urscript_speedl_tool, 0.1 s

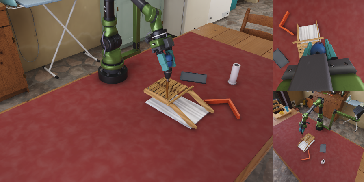R 141 522 919, 32 86 -39, -69 -7 -72, 40. Camera 771, 0 58 82, 100 -1 0

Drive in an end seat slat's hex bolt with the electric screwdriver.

speedl(in_tool([-0.002, -0.006, 0.008, 0.00, 0.00, 0.00]), a=5)
rq_move(254)
